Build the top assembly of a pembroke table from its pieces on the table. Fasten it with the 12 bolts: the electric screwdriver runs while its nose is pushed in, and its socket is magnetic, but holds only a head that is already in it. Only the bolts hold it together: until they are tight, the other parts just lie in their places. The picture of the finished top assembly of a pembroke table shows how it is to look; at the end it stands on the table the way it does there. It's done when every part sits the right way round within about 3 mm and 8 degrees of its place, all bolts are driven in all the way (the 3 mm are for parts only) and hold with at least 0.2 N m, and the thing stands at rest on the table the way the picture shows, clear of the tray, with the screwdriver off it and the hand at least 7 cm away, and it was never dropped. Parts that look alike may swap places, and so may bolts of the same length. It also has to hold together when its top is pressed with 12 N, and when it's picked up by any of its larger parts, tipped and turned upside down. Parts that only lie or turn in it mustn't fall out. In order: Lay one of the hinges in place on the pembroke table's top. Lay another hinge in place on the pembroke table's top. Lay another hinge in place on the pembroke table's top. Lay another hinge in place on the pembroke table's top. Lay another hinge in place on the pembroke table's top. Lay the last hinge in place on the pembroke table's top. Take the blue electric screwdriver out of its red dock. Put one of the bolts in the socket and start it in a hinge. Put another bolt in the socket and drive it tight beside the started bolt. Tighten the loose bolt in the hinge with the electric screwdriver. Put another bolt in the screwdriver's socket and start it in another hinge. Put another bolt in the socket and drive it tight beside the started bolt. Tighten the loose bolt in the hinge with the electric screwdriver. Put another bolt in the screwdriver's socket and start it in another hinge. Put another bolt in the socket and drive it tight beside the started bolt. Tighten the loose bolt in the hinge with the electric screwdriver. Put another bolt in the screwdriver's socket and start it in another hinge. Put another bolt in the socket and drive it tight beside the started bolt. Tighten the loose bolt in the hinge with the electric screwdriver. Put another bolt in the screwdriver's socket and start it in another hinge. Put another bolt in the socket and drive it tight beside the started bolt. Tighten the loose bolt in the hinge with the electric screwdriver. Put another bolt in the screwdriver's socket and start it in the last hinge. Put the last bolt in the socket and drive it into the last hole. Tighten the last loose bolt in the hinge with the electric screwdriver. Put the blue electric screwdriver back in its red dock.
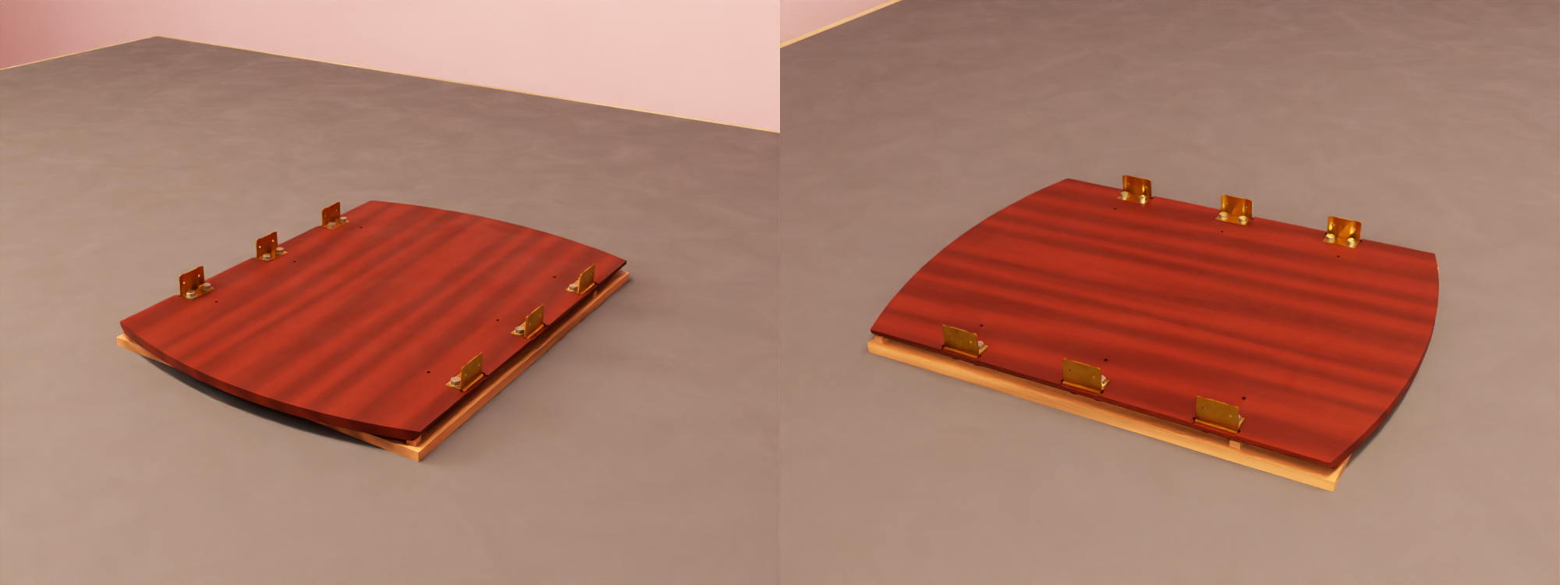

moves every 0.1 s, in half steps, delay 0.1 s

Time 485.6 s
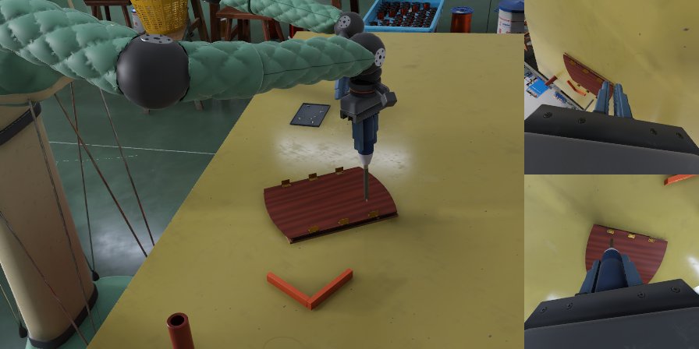C533 R546677544503600496425500434035e447589470 L540695645481578441590538521009e445630747

R500512492 L488508532508574448500
R498502499 L484508531509574452500
L482510534510576454500
L477514537511580458500
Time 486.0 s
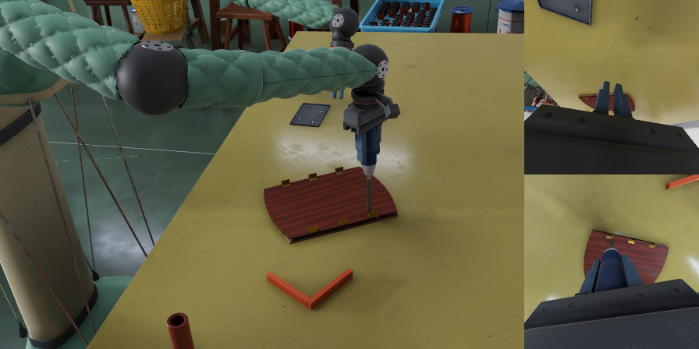C533 R546681541503600496425500434035e446591470 L539697652485588455595499468009e444625751

L475516536512582459500
L471518539513584463500e500486508
L468522540514584467500
L466522541515586471500
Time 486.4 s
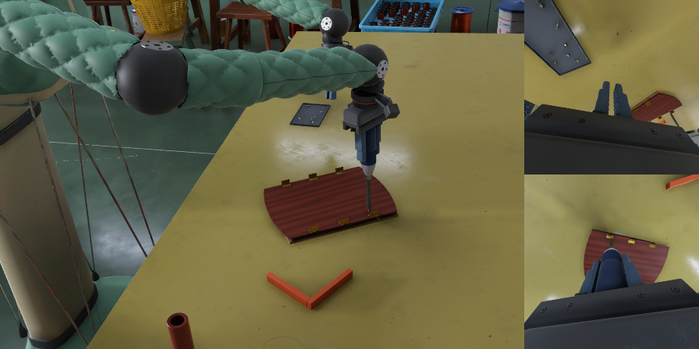C533 R546681541503600496425500434035e446591470 L534702661491595470555480419009e442621755

L461522540516586475500
L458526543517588479500
L457528545518586483500
L459526538517578487500
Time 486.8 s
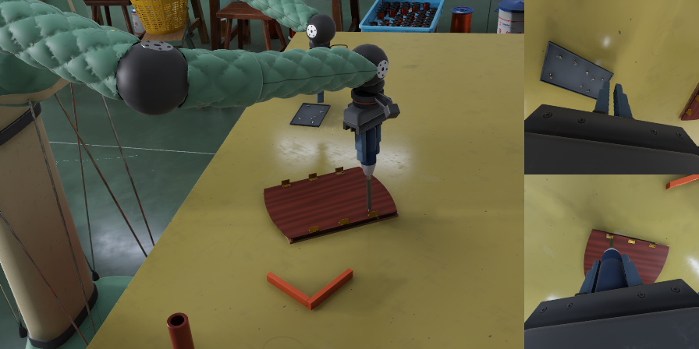C533 R546681541503600496425500434035e446591470 L527707669495599486492486401009e439616760

L463522531514566490500
L473514522510548493500
L480508516507532494500
L490502507503516497500
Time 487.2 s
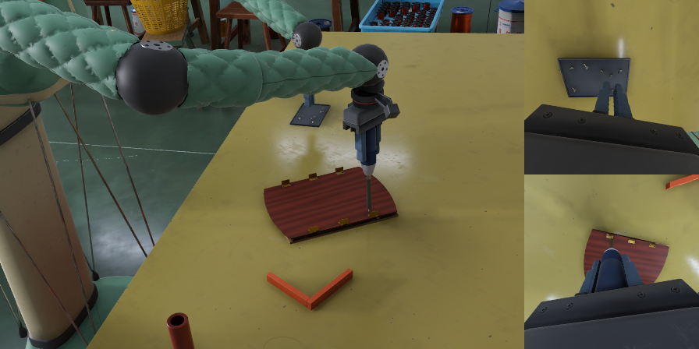C533 R546681541503600496425500434035e446591470 L520713676500600498445498416009e436613763

L494500502
hold
hold
hold
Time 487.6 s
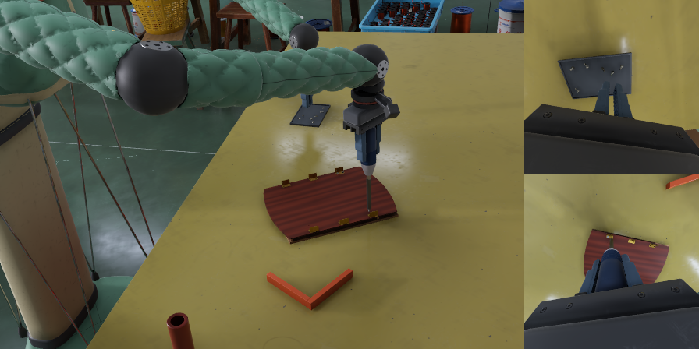C533 R546681541503600496425500434035e446591470 L518714677501600499439500420009e435613764

hold
hold
hold
hold
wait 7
